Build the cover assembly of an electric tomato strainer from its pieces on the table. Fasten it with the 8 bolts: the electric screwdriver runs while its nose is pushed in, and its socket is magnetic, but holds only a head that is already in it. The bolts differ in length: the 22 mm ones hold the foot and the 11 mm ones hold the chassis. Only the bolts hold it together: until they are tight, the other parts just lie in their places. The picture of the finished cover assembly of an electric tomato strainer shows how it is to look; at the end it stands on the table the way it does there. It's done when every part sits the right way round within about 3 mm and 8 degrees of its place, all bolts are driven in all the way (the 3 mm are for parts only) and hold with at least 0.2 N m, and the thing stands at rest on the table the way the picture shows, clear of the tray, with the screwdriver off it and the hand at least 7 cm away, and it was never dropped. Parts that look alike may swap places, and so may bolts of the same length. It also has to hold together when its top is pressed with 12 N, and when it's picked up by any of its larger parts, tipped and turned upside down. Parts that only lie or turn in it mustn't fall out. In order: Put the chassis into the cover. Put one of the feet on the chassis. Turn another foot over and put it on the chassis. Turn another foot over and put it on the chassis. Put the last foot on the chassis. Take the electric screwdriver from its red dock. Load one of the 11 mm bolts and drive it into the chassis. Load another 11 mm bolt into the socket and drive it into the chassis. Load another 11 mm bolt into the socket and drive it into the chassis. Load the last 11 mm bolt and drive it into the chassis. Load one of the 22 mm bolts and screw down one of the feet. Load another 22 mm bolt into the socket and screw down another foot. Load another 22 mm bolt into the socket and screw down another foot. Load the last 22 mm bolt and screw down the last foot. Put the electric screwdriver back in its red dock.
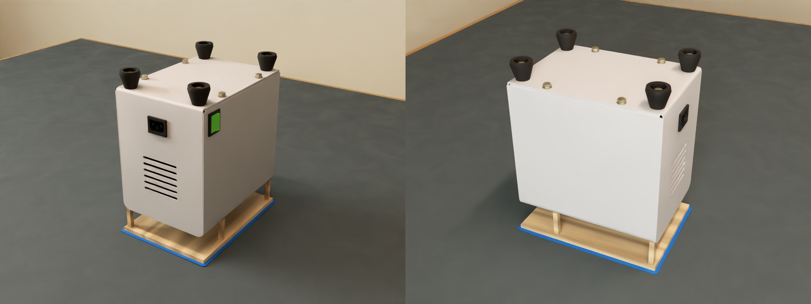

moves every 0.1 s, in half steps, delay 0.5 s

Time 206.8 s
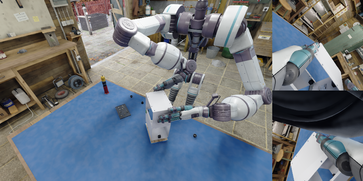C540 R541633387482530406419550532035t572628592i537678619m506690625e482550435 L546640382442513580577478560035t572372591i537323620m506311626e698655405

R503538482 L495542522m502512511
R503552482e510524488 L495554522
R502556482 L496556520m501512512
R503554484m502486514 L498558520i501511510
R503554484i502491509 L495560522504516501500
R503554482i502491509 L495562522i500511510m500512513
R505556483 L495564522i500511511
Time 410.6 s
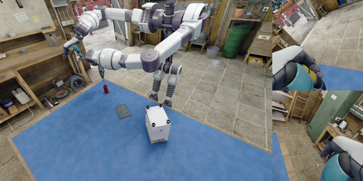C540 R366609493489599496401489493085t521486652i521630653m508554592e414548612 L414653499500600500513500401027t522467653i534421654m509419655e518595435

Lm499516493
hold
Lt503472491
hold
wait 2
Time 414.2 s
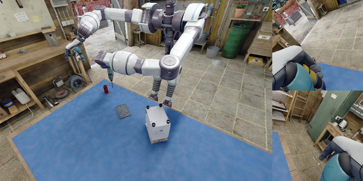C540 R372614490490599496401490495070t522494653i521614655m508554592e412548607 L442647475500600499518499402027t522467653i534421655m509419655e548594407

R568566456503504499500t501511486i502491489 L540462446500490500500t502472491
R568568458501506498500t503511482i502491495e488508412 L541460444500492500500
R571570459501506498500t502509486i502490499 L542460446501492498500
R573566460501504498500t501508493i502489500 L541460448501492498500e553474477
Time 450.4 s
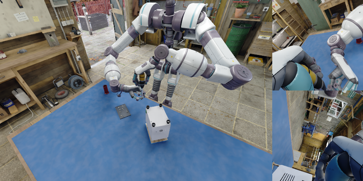C540 R504669426555519419583487554000t524551633i528565634m509555582e431633561 L504632428499600500599501514027t522468653i534422654m510419654e636610399

hold
hold
Rm500500501
hold
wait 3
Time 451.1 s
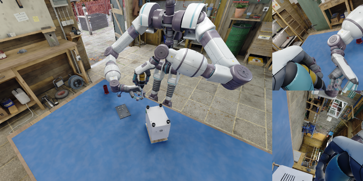C540 R504669426555520419583488554000t524551633i528565634m509555581e431633561 L504632428499600500599501514027t522468653i534422654m510419654e636610399

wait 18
Lt504469490
hold
hold
Li497514496
hold
hold
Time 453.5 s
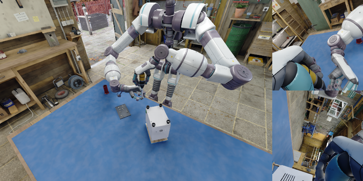C540 R504669426555520419583488554000t524551633i528565634m509555582e431633561 L504632428499600500599501514027t522468653i534422654m510419654e636610399

hold
Li498514495
Lt502470491
Li497513496
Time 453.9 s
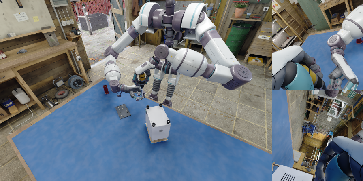C540 R504669426555520419583488554000t524551633i528565634m509555582e431633561 L504632428499600500599501514027t523468653i534422654m510419654e636610399

hold
hold
Lt502471491i498513496m499516493
hold
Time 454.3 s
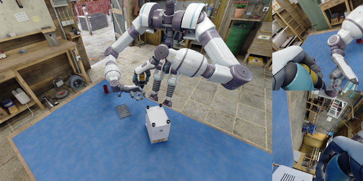C540 R504669426555520419583488554000t524551633i528565634m509555582e431633561 L504632428499600500599501514027t523468653i534422654m510419654e636610399

hold
hold
hold
hold
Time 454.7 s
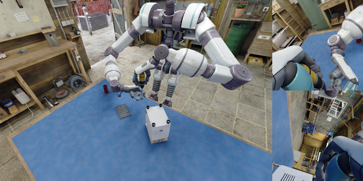C540 R504669426555520419583488554000t524551633i528565634m509555582e431633561 L504632428499600500599501514027t523468653i533422655m510419654e636610399

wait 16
Lt501471491
hold
hold
Lt502471491i498512496
hold
hold
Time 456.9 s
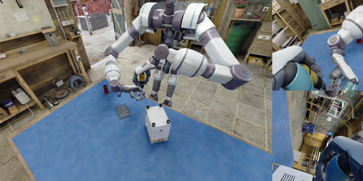C540 R504669426555520419583488554000t524551633i528565634m509555582e431633561 L504632428499600500599501514027t523468653i534422655m510419654e636610399

hold
hold
hold
hold
hold
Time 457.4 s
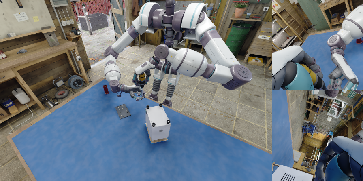C540 R504669426555520419583488554000t524551633i528565634m509555582e431633561 L504632428499600500599501514027t522468653i534422655m510419654e636610399

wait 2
R494502505 L501494498
R482510517503500503500t500499500i499502501m500499503 L502484494
R471516525508498509500t500495500i499505501m500499508 L503476482500502500500
R464518516516496516500t500493500i499507501m500499510 L506478466500506500500
R461518503523494522500t500494501m500498505 L511486451500508500500t503471491
R461520496528494525500m500500503 L513490437500510500500
R462520494528494525500m500501502 L513490431500510500500
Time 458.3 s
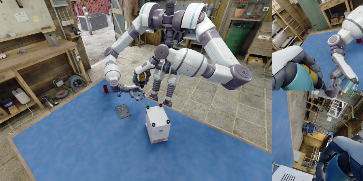C540 R503670427555520419583488554000t524551633i528565634m509555582e431633561 L504632428499600500599501514027t522468653i534422655m510419654e636610399

R464518495528494525500 L515488431501510498500
R466518494528494525500 L514484435500510500500
R464520495527494527500 L514484435500510500500
R462522494527494527500 L514488435500510500500
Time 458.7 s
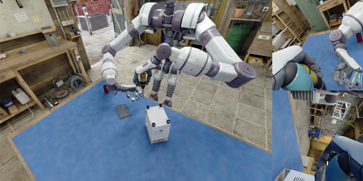C540 R494675430553540426583492555000t524545633i527572635m509553591e425623559 L506628418499600500600501509027t522468653i534422655m510419654e640605398

R464522493528496525500 L512490435500510500500
R465522491528496525500 L511496438500508500500
R468522490528494525500 L506514456500506500500
R467522492527494527500 L504528474
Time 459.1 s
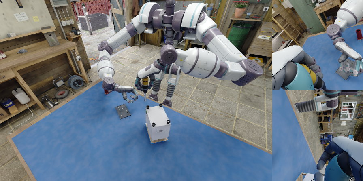C540 R487680429548560436582495557000t524544634i527573635m509555593e421616552 L508626405499600500600501502027t522468653i534422655m510419654e644601397

R467522492527494527500 L501528490
R465520491527494527500 L501520498
R468522490528494525500
R469524490528496525500 L501500503
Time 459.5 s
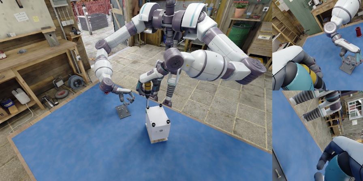C540 R479686429537579451581499559000t524544634i527573635m509555593e419608541 L511625392499600500600501495027t522468653i534422655m510419654e646599397

R471526491527496527500
R470526489527494527500
R469532490526494525500 L500498500500502500500
R472536495521496521500
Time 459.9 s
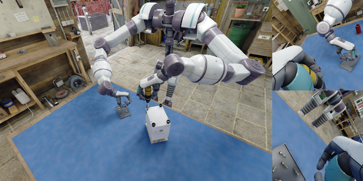C540 R470691428522593470578502563000t524544634i527573635m509555593e421602528 L511631389499600500600501494027t522468653i534422655m510419654e646600398

R480540502513498512500
R487536507506498506500
R494522506
R499506502
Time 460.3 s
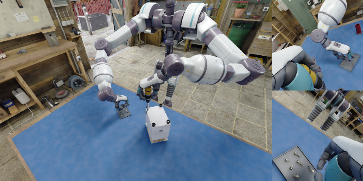C540 R463697426505599490575503566000t524544634i527573635m509555593e427599513 L511631390499600500600501494027t522468653i534422655m510419654e647600398

hold
hold
hold
hold
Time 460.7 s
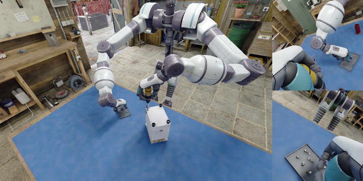C540 R458705427497600498573503568000t524544634i527573635m509555593e433601505 L511631389500600500600500493027t522468653i534422655m510419654e646601398

hold
hold
hold
hold
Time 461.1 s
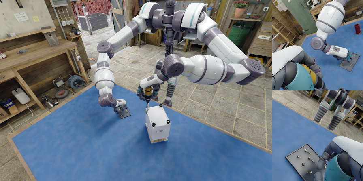C540 R458705427497600498573503568000t524544634i527573635m509555593e433602505 L511631389499600500600501493027t522468653i534422655m510419654e647601398

hold
hold
hold
hold
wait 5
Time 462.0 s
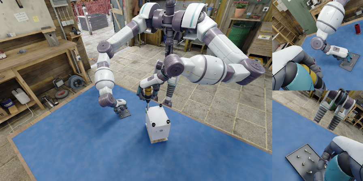C540 R458705427497600498573503568000t524544634i527573635m509555593e433601505 L511631390499600500600501493027t522468653i534422655m510419654e646601398

hold
hold
hold
hold
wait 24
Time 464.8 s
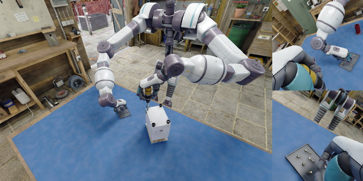C540 R458705427497600498573503568000t524544634i527573635m509555593e433601505 L511631390499600500600501493027t522468653i534422655m510419654e646601398

hold
hold
hold
hold
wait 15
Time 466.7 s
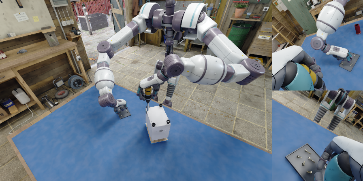C540 R458705427497600498573503568000t524544634i527573635m509555593e433601505 L511631390499600500600501493027t522468653i534422655m510419654e646601398

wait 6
L502498501
L504502499
L504506499
L504506499
L503506499
L502504501
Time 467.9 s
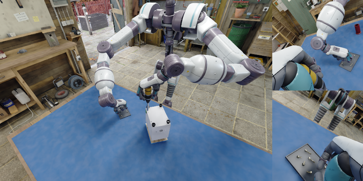C540 R458705427497600498573503568000t524544634i527573635m509555593e433601505 L511631390499600500600501493027t522468653i534422655m510419654e647601398

L500504500
L500498500
hold
hold
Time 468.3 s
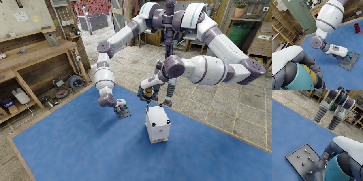C540 R458705427497600498573503568000t524544634i527573635m509555593e433601505 L512633389499600500600501494027t522468653i534422655m510419654e648601398

hold
hold
hold
hold
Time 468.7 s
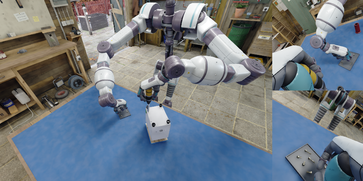C540 R458705427497600498573503568000t524544634i527573635m509555593e433602505 L512633389500600500600501493027t522468653i534422655m510419654e648601399

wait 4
Lt503470490
hold
hold
hold
Li497513496
hold
hold
hold
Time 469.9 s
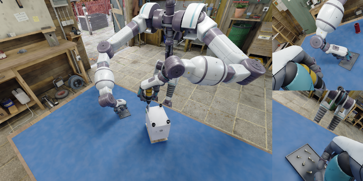C540 R458705427497600498573503568000t524544634i527573635m509555593e433601505 L512633389499600500600501493027t523468653i534422655m510419654e648601399

hold
hold
hold
hold
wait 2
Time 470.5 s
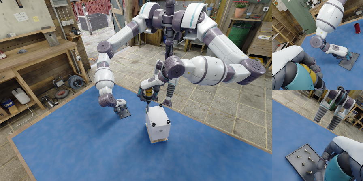C540 R458705427497600498573503568000t524544634i527573635m509555593e433601505 L512633389499600500600501494027t523468653i534422655m510419654e648601399

hold
hold
hold
Lt502470490
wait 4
Li498513496
L499498502
hold
L497498503
L497498501
L499498497
L503498497
L504498499
L503498503
L501498504
hold
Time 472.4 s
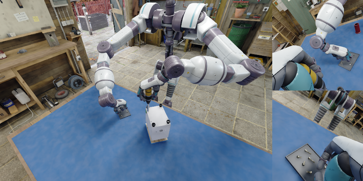C540 R458705427497600498573503568000t524544634i527573635m509555593e433601505 L511633390500600500600501493027t523468653i534422655m510419654e647601398

L497500501
L498500499
L501502498
hold
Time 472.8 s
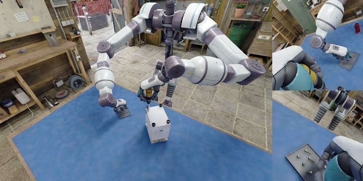C540 R458705427497600498573503568000t524544634i527573635m509555593e433601505 L512633389499600500600501493027t523468653i534422655m510419654e648601399

L502502501
L500502500
L500502500
L500502500
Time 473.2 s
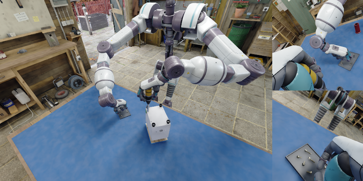C540 R458705427497600498573503568000t524544634i527573635m509555593e433601505 L512634389499600500600501493027t523468653i534422655m510419654e648601399

L500502500
L500498500
hold
hold
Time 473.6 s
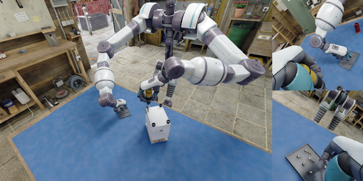C540 R458705427497600498573503568000t524544634i527573635m509555593e433601505 L512634389499600500600501493027t523468653i534422655m510419654e648602399

hold
hold
hold
hold
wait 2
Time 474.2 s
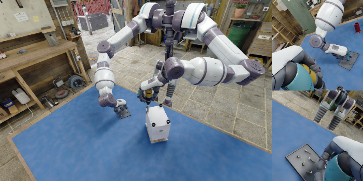C540 R458705427497600498573503568000t524544634i527573635m509555593e433601505 L512635389499600500600501493027t523468653i534422655m510419654e648602399

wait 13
L500502500
L500506500
L502508501
hold
L500506500
L500506500
hold
L501506498
hold
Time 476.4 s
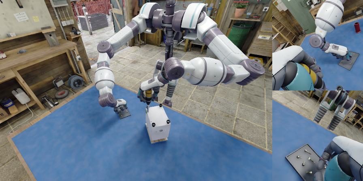C540 R458705427497600498573503568000t524544634i527573635m509555593e433602505 L512635389499600500600501493027t523468653i534422655m510419654e648602399

L500506500t501470490
hold
hold
Le497522510
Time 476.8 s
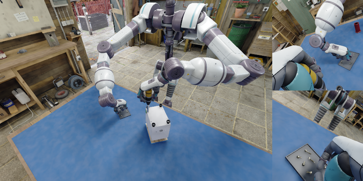C540 R458705427497600498573503568000t524544634i527573635m509555593e433602505 L512635389499600500600501494027t523468653i534422655m510419654e648602399

Lt502470490
L502508501
hold
L500508500
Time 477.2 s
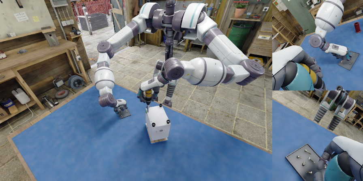C540 R458705427497600498573503568000t524544634i527573635m509555593e433602505 L511635389499600500600501494027t522467653i534422655m510419654e648602399

hold
Lt503470490
hold
L501508498
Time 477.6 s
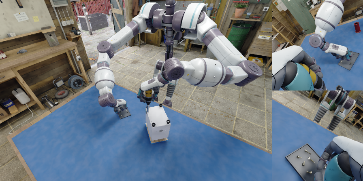C540 R458705427497600498573503568000t524544634i527573635m509555593e433601505 L512636390499600500600501493027t522467653i534422655m510419654e647605400

hold
hold
Lm498517493
L500508500
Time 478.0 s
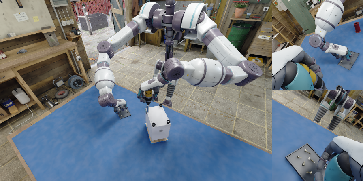C540 R458705427497600498573503568000t524544634i527573635m509555593e433601505 L512636389499600500600501493027t522467653i534422655m510419654e647605400

hold
Lt503469490i498514495
hold
L500508500
